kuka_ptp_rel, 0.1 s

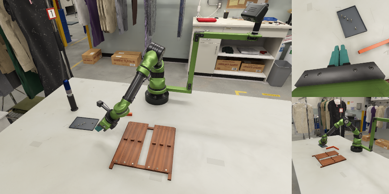R joints -11 43 -29 99 -49 50 -82, 427 -231 64, -5 -68 -73, -100 7 0, 6. Camera 987 174 691, -80 -21 -56, -24 97 -2

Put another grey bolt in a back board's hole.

PTP_REL {A1 -1.03, A2 -2.53, A3 1.85, A4 2.32, A5 0.45, A6 -1.50, A7 -0.72}
GRIP(0.0)
